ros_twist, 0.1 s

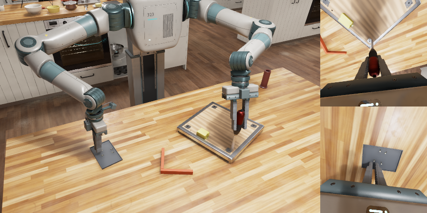R 493 -479 29, 1 -9 -100, 99 14 0, 10. L 767 47 178, 35 -10 -93, 26 96 -1, 32. Camera 1320 -554 820, -74 34 -58, 42 91 0

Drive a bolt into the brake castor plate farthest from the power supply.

right_twist: {linear: {x: 0.001, y: 0.003, z: -0.006}, angular: {x: -0.01, y: -0.04, z: -0.04}}
right_gripper: {position: 0.010}
left_twist: {linear: {x: 0.000, y: 0.000, z: 0.000}, angular: {x: 0.00, y: 0.00, z: 0.00}}
left_gripper: {position: 0.022}
